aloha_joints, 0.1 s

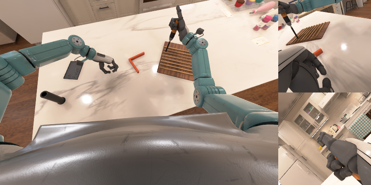R joints 39 12 3 65 103 -46 1, 669 -184 224, 24 97 10, 97 -25 8, 0, tips 67 94 79, 22 37 62, 5 35 56. L joints 77 38 -93 72 127 -57 -57, 484 145 50, -32 -14 -94, -24 97 -6, 2, tips 17 -34 106, 18 -60 108, 6 -44 74. Torso joints 280. Base. Head -4 68. Camera 136 -4 550, 37 -3 -93, -7 -100 0
[1.341, 0.671, -1.616, 1.255, 2.211, -0.993, -0.989, 0.03, 0.017, -0.034, 0.106, 0.018, -0.060, 0.108, 0.006, -0.044, 0.074, 0.674, 0.209, 0.049, 1.141, 1.804, -0.801, 0.024, 0.00, 0.067, 0.094, 0.079, 0.022, 0.037, 0.062, 0.005, 0.035, 0.056, 0.280, 0.000, 0.000, 0.000, -0.068, 1.186]

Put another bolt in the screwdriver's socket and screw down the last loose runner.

[1.341, 0.671, -1.616, 1.256, 2.211, -0.992, -0.989, 0.03, 0.017, -0.034, 0.106, 0.018, -0.060, 0.108, 0.007, -0.043, 0.074, 0.675, 0.207, 0.050, 1.133, 1.805, -0.805, 0.014, 0.00, 0.063, 0.096, 0.079, 0.023, 0.040, 0.059, 0.005, 0.039, 0.055, 0.280, 0.000, 0.000, 0.000, -0.067, 1.186]
